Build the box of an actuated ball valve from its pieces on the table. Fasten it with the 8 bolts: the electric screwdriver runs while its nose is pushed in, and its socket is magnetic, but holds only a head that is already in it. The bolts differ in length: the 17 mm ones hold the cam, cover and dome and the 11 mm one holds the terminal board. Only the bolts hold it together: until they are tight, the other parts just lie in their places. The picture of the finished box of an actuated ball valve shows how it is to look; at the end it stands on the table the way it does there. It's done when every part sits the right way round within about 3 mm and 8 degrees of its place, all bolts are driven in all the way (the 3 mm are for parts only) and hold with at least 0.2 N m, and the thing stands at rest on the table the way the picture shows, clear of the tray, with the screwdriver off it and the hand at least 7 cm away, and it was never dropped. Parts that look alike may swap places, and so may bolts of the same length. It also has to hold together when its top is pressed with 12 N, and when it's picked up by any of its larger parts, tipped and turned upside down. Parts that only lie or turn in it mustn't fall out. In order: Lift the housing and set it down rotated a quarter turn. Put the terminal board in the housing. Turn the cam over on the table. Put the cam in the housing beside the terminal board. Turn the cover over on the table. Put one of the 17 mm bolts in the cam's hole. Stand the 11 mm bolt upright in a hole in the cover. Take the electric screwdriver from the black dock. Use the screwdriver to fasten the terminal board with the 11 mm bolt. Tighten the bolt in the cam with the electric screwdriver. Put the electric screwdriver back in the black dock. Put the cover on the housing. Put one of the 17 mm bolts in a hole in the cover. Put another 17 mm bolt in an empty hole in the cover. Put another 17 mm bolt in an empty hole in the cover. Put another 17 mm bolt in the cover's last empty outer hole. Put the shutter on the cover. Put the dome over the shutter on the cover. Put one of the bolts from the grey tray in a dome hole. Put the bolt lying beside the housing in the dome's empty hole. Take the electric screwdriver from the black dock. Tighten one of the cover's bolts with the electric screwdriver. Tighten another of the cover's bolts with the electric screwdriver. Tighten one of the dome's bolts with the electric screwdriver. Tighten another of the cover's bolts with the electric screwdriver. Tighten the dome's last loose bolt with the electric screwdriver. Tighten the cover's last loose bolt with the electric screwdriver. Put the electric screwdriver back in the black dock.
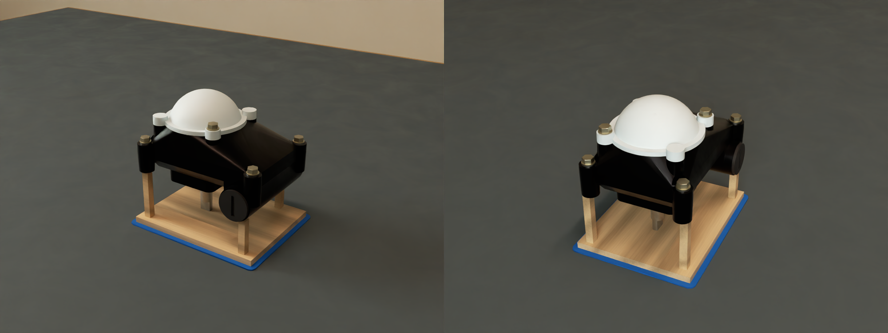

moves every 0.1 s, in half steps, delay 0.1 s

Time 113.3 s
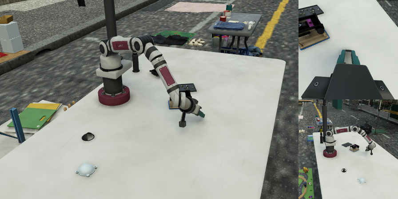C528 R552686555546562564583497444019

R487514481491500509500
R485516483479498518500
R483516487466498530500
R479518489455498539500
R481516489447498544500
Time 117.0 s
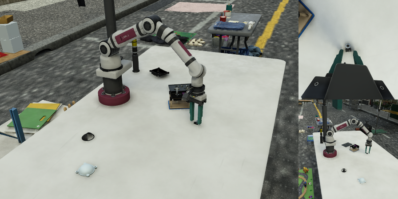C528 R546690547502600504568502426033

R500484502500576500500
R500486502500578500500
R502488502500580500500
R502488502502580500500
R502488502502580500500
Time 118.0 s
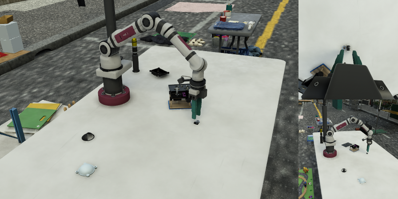C528 R546684547505600498436502424028

R502496500500580500500
R502498502500580500500
R502500502500580500500
R502500502500582498500
R502500500500582498500
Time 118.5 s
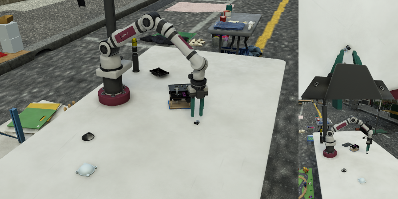C528 R546684547502600496401501487028

R502502500500580500500
R502504502500570500500
R500504502500560500500
R500504500500544500500
R500502500500528500500
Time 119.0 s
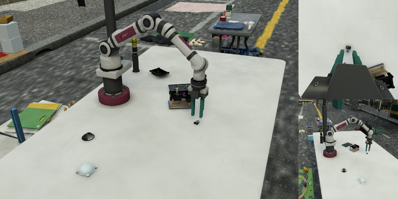C528 R545684547499600495413501549028

R500502500500514500500
R500500500
hold
hold
hold
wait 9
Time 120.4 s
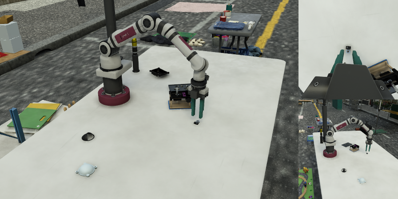C528 R546684547498600495417501556028

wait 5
R500502500
R498516496
R496530494500500498500
R498534496
R500528498
R500516500500500500500
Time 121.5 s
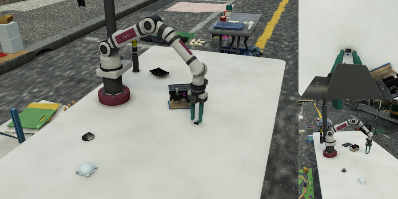C528 R545689547499600495417502556028

hold
hold
R500500500
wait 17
R500506500
R500510500500498500500
R500512502
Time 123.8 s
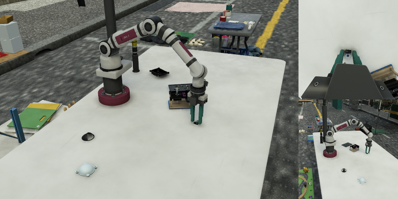C528 R545692547499600495417502556028

R502510502
R502510500
R502508500
R500500500
hold
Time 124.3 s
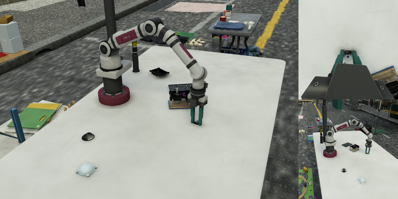C528 R545694547499600495417502556027

hold
hold
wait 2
R500500500500500500472
hold
hold
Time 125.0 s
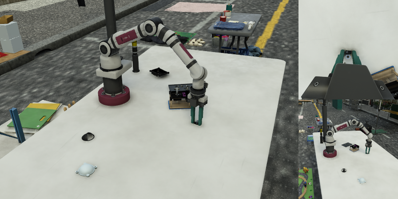C528 R545694547499600495417502556020

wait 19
R500498500
R500494500
R498486502500498500500
R497474508500490500500
R497464514500478500500
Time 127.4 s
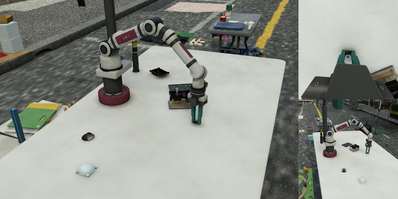C528 R545693547499600495417502555019

R494458526500462502500
R489456539502446502500
R481458547502432502500
R478462554502424502500
R478466560502422502500
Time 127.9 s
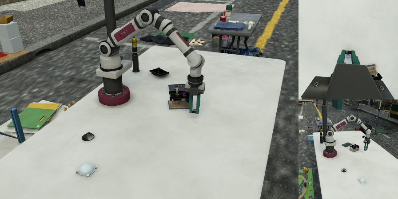C528 R543682555501600495402502519019

R478468562502420502500
R480470560500420502500
R480472560500420502500
R482474559502420502500
R484476559502420502500
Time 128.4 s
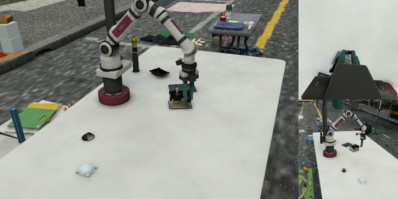C528 R538673570504600496414502449019

R484478557502418502500
R480480556502420502500
R480486556502422502500
R482492553502428500500
R485498543502440500500
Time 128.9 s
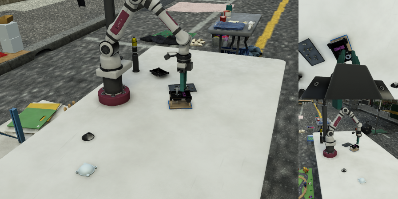C528 R535668585505600500470502405019

R490500531500456500500
R493504519500474502500
R497506508500486502500
R498504502
hold
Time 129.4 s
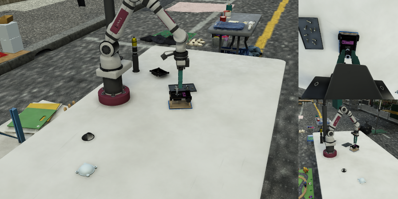C528 R532668593504600502504502400019

hold
hold
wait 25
R500502500500502498500
R500504502
hold
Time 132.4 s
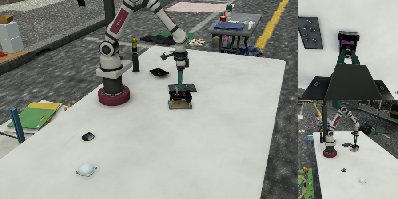C528 R532669593505600502504502400019

R500500500
hold
hold
hold
hold
hold
hold
hold
R502500502
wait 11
R500502500
R500506502
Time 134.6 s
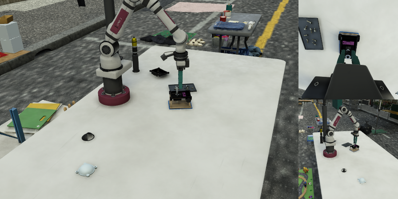C528 R532669593505600502504502400019

R500508502
R500510500
R500510500
R500512500
R502512500
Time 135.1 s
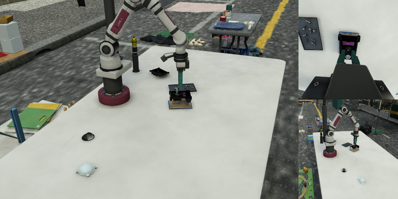C528 R532671593505600502504502400019

R502512500
R500510502
R500510502
R500512502
R500512502
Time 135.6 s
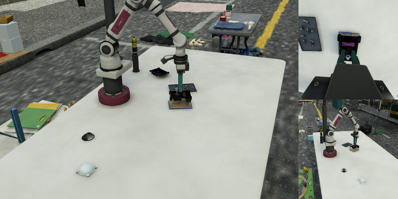C528 R532673593505600502504502400019

R500512502
R500512502
R500512502
R500512502
R500514500
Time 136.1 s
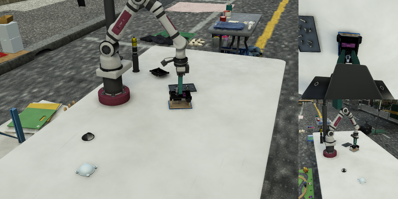C528 R532677593505600502504502400019

R500512500
R500510500
hold
R500506500
R500500500
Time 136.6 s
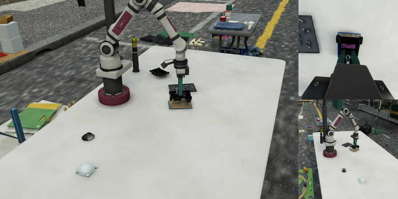C528 R532679593505600502504502400019

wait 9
R500500500500500500514
R500500500500500500505
hold
hold
hold
hold
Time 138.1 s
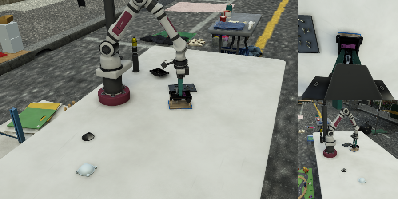C528 R532679593505600502504502400024

R500498500
R500486500
R500472502
R500460502
R500456500
R500460500
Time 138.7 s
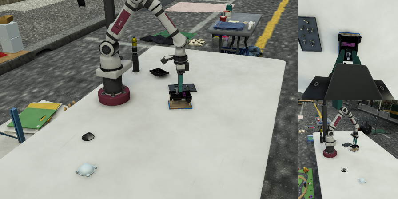C528 R532673593505600502504502400024

R500468500
R500482500
hold
R500500500
hold
hold
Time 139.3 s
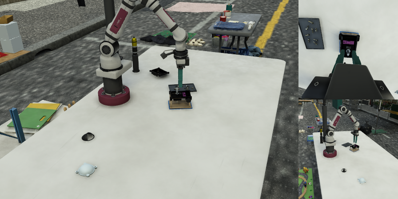C528 R532667593505600502504502400024

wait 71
R500498506502502502500
R499492516504506504500
R496486534509512507540
R492480557513518513540
R487478577519524519540
R487478595524528522540
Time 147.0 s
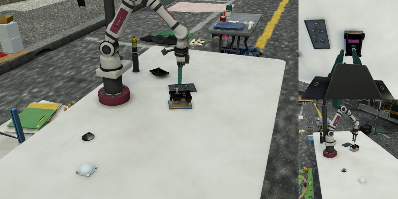C528 R532664600500600507496507400034

R486482607526532526532
R484490613526532530500
R482500614524532532500
R482508610524532534500
R481518606522532535500
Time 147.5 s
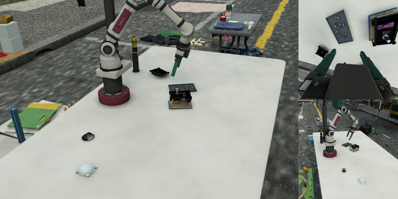C528 R528661624483595527469521407080

R483528603520530535500
R483538601518528535500
R483546597518528535500
R485552593516526533500
R488556591514526533500
